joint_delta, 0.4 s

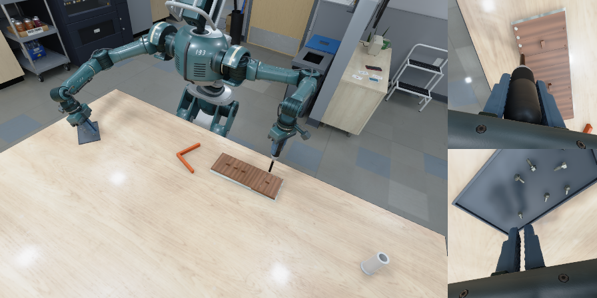R joints 68 43 -70 63 -84 90 82, 531 -280 798, -17 34 -93, -90 -44 0, 7. L joints 81 106 -74 107 -86 96 -114, 283 546 937, 1 1 -100, 91 -42 0, 32. Torso joints 320. Base. Camera 1007 639 1612, -64 -29 -71, -49 87 9

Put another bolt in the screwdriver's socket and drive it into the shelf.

R499502499505496496503501 L500500501501500501500468 B500500500
